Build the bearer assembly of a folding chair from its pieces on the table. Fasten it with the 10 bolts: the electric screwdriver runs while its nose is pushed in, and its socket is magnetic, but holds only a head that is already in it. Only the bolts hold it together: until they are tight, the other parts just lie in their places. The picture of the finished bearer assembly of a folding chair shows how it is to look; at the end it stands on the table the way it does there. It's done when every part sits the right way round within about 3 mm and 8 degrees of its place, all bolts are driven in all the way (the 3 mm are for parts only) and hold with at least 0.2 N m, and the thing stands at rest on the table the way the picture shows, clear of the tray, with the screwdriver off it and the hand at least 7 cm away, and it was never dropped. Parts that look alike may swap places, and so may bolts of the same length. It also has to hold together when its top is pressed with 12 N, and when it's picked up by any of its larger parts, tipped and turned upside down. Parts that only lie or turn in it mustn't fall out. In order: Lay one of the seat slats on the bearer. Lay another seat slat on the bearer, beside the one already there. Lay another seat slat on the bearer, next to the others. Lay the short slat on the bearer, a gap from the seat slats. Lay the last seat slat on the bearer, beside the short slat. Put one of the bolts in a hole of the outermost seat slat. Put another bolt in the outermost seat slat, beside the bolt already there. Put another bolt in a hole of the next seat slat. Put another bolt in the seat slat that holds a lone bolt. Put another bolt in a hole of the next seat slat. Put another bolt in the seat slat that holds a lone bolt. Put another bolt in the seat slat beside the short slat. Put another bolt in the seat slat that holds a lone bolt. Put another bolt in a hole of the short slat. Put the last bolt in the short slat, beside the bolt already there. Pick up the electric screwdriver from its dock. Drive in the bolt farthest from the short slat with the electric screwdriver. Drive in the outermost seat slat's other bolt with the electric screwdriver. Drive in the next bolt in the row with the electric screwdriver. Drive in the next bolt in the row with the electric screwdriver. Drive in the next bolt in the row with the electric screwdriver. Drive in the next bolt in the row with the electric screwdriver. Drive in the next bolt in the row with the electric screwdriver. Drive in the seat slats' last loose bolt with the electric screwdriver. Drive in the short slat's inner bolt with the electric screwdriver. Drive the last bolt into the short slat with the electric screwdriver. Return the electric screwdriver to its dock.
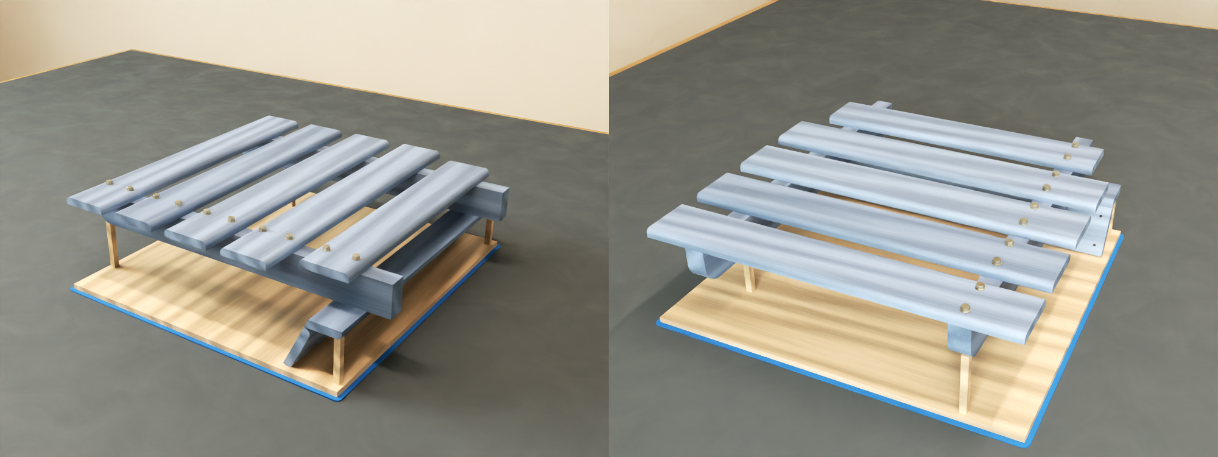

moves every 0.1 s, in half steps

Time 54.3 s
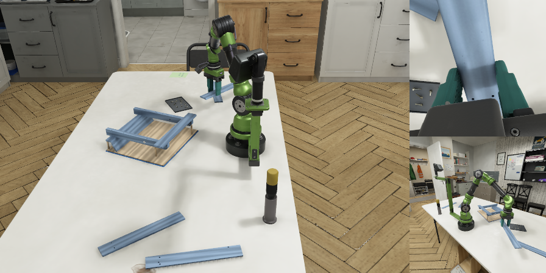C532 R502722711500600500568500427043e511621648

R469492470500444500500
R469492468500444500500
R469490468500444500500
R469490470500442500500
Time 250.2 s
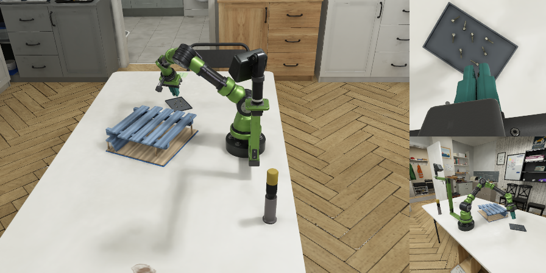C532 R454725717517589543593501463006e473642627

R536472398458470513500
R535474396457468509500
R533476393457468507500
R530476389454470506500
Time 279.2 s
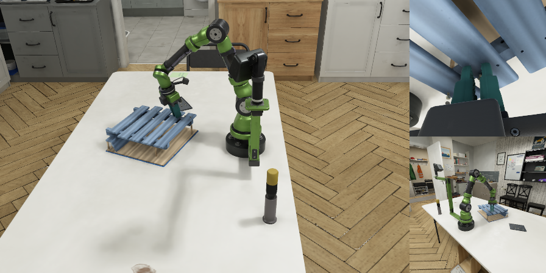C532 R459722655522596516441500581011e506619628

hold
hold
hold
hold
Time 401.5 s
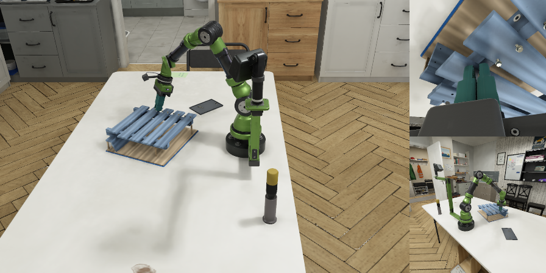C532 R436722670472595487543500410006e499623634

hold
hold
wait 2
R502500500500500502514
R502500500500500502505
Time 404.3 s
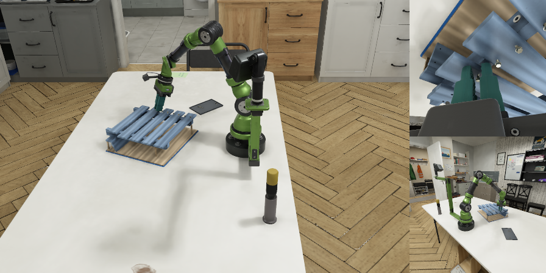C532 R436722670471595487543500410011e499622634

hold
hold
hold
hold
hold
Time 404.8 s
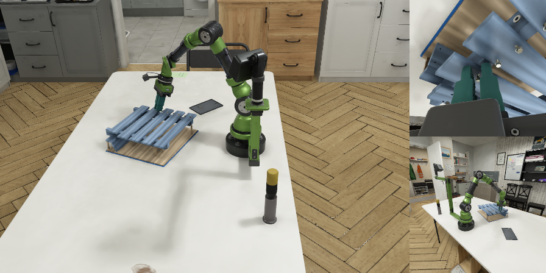C532 R436722670471595487543500410011e499622634

hold
hold
hold
hold
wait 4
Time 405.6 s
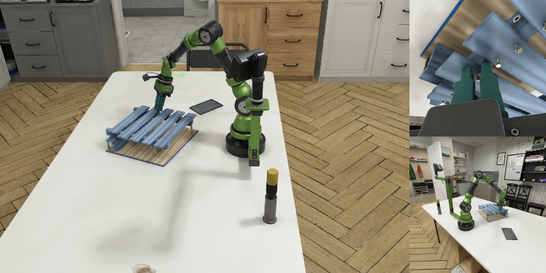C532 R436722670471595487543500410011e499622634

hold
hold
hold
hold
hold
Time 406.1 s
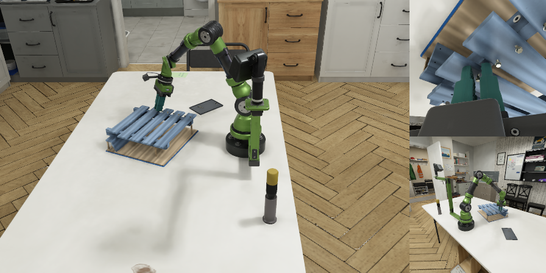C532 R436722670471595487543500410011e499622634

hold
hold
hold
hold
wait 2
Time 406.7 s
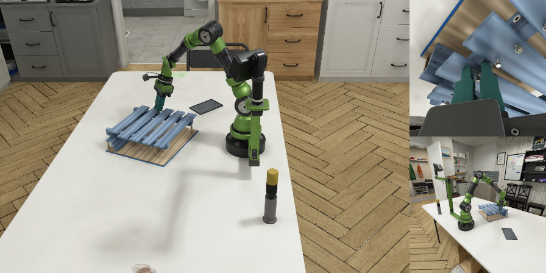C532 R436722670471595487543500410011e499622634

hold
hold
hold
hold
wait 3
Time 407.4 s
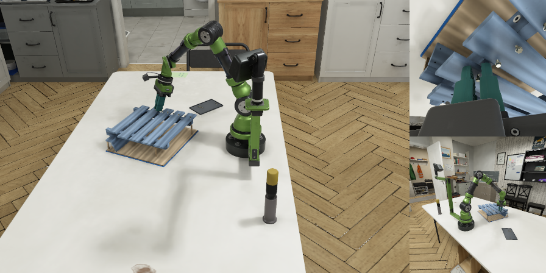C532 R436722670471595487543500410011e499622634

R500496500
R500490500
R507478503503502495500
R515468505506502489500
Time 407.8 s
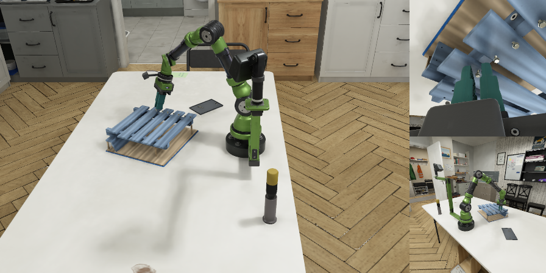C532 R437718670473596488542501409011e500622633

R533466511510504478500
R553468519513506467503
R571478528516510460500
R585492535519512453500
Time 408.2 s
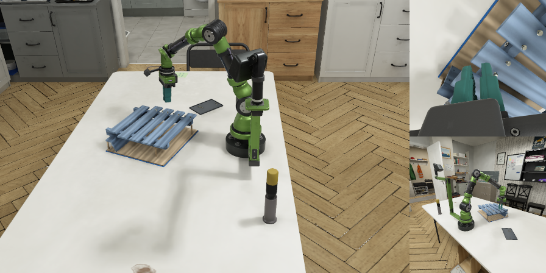C532 R449713675498600499537500407014e503620630

R593506542518514451500
R592516550515514454496
R588524559512514459500
R582530567511514463500
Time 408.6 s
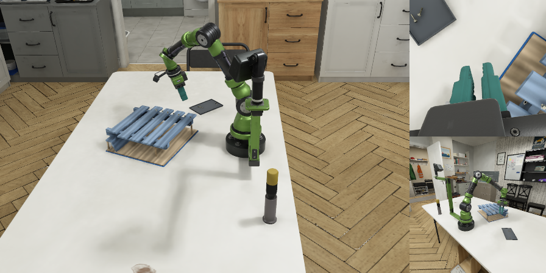C532 R469716687530595508527500404010e496623629

R570536569507514468506
R560540571507514474500
R551542575504514481500
R543546579503512485500
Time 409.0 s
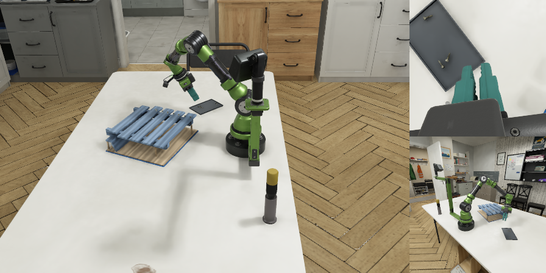C532 R481725703547588507516500401010e484633637

R535546570502512491500
R527544560501510496500
R515536544502506498500
R510526527
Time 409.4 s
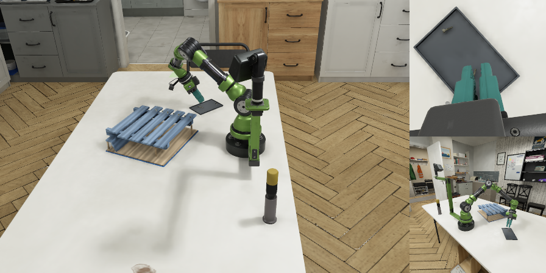C532 R486734714551586505510500401010e478643648

R504516511
R501506504
hold
R500498500500502500500
hold
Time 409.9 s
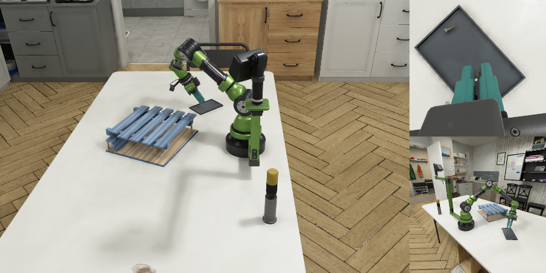C532 R486735715551586505510500400010e477644650

R500500500
hold
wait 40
R500502500500502498500
R500504502501508494500
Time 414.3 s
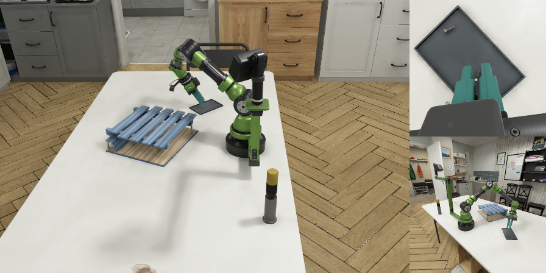C532 R486735715552585504508500400010e477645650

R500508502501518487500
R500510502500526482500
R501514504499534476500
R501516504496538472500
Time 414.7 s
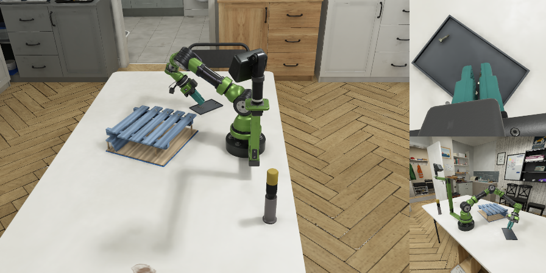C532 R486738716564576491487500401010e472655655

R500518500495536475500
R500518500496528480500
R500516500498518488500
R500512500
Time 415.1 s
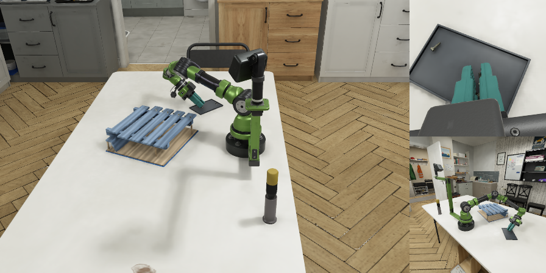C532 R486741716570567477469500405010e470669663

R500508500500502498500
R500506500500502500490
hold
hold
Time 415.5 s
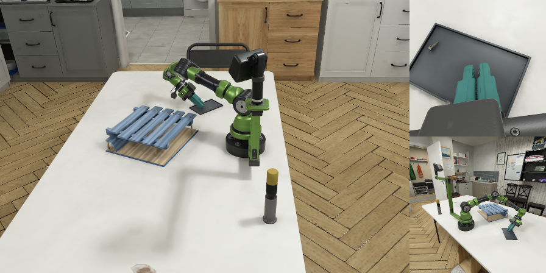C532 R486742716570567476468500405007e470670664

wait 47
R500498500
R498492498500498500500
R491484498501496504500
R479474496502490510500
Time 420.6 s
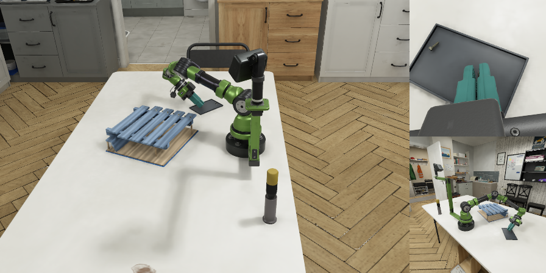C532 R485740716570568478469500405006e470668663

R464466493506482517500
R449462490507476525500
R440462488507470531500
R432464486504466536500
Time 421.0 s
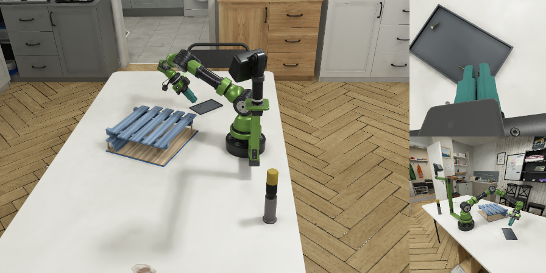C532 R475733714559580492486500401006e471655653

R426468481502464538500
R427470474500464539500
R430472468496464540500
R433472461494464540500e548438478
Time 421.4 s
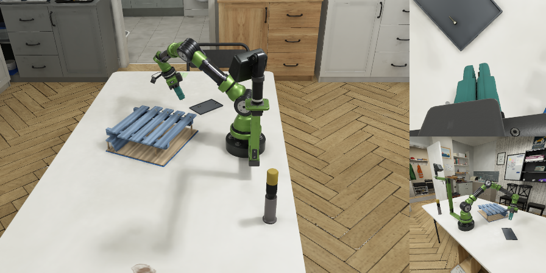C532 R460726708534594505514500401006e478641645

R434470457492464539500
R436472450489464537500
R439474443485464536500
R442476439483464536500
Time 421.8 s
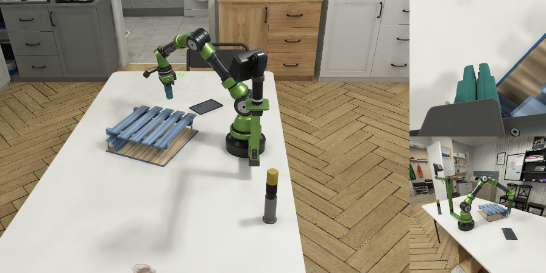C532 R448721699509600504537500407006e488631641

R447478433481464535500
R453482430480464533500
R459490431480466531500
R467500440481472525500
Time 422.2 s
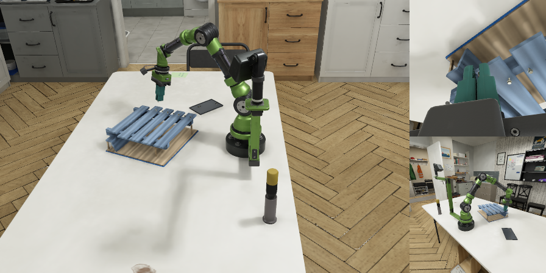C532 R436716683482597487563501422006e495626642

R476508454483480518500
R484510471490488510500
R491510486495494505500
R497506495
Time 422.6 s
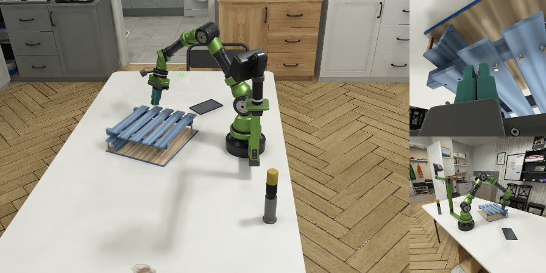C532 R432718676476594477570501429006e496626643

hold
hold
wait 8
R497502496
R495506495
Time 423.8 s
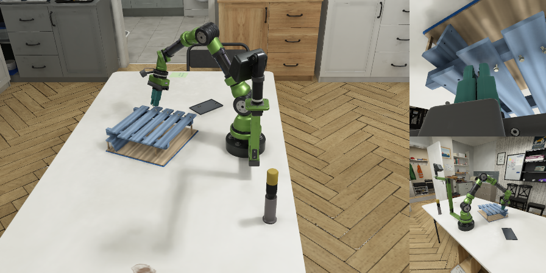C532 R431718675475594476571501429006e495626643

R492508493
R492508493
R494506493
R497506495
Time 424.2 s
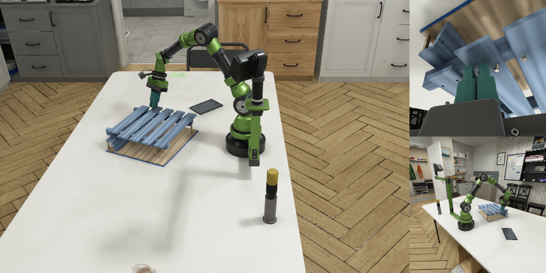C532 R430720674475594476571501429006e494627643

R498506498
R498506500
hold
R500504498
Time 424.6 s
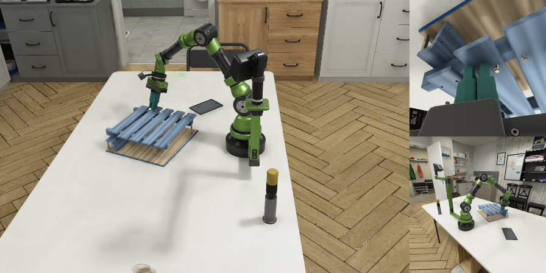C532 R430721674475594476571501429006e494627643

R498504498
R497504496
hold
R500502498
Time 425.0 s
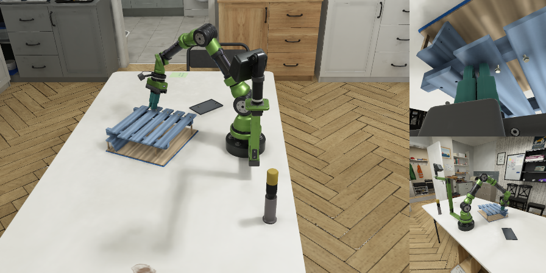C532 R429721674475594476571501429006e494627643

hold
R502502500
hold
hold
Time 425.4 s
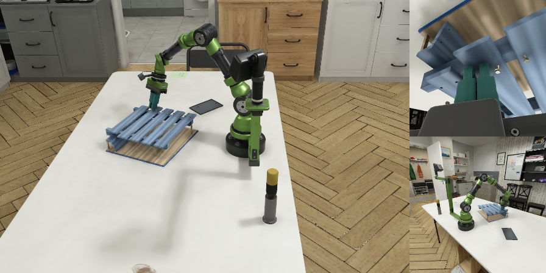C532 R429721674475594476571501429006e494627643

hold
hold
hold
R502502500500498498514
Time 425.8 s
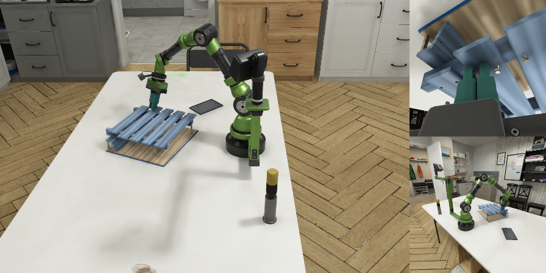C532 R429721674475594476571501429006e494627643

R502502500500498498505
hold
hold
hold
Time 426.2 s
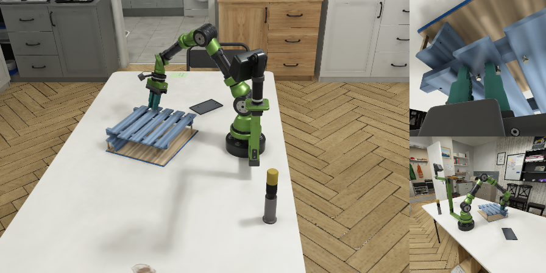C532 R430721673476594476571500430019e494627643

hold
hold
hold
hold
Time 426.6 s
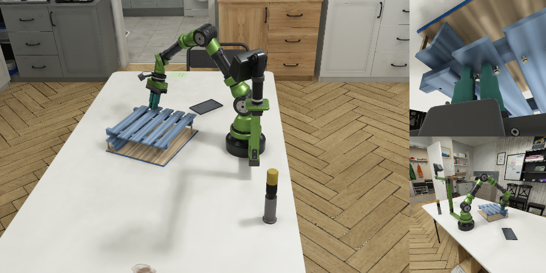C532 R430722673476594476571500430011e494627643

hold
hold
hold
hold
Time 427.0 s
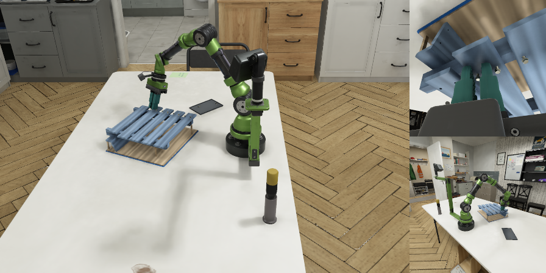C532 R430722673476594476571500430011e494627643

hold
hold
hold
hold
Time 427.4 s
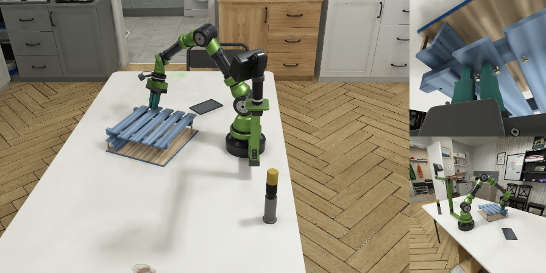C532 R430722673476594476571500430011e494627643

hold
hold
hold
hold
